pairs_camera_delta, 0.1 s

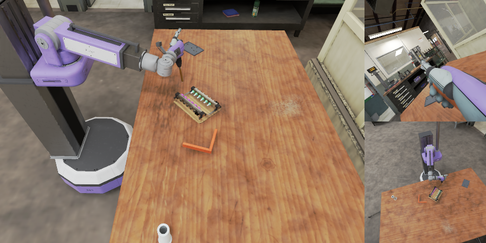R -56 -407 1206, -38 -56 74, 90 -41 15, 0, tips 66 95 80, 22 32 69, 5 31 69, -11 30 70, -28 37 72. Base. Camera 1655, 0 -66 -75

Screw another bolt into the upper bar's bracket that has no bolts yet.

position x=+3 y=+29 z=-46 rotation rx=+4.6 ry=+0.9 rz=+6.4 thumb thumb_x=-1 thumb_y=+1 thumb_z=+0 index index_x=+0 index_y=+1 index_z=-6 middle middle_x=+0 middle_y=+2 middle_z=-6 ring ring_x=+0 ring_y=+1 ring_z=-5 little little_x=+0 little_y=+0 little_z=-2 | base forward=+0 left=+0 turn_left=+0.0
